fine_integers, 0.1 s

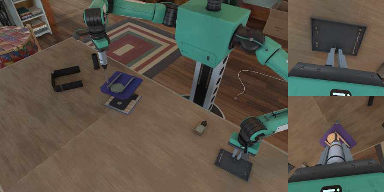R 614 -259 322, -2 0 -100, -34 -94 1, 36. L 474 443 29, 0 0 -100, 12 -99 0, 10. Base. Camera 1095 444 883, -52 -48 -70, -66 75 -2
61363,-25917,32227,30915,-5466,-272,3639,47442,44333,2934,31357,1821,-34,1001,0,0,0

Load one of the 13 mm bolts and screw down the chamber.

61269,-25879,32156,30929,-5474,-251,2633,47418,44365,2131,31364,1814,12,1001,0,24,1
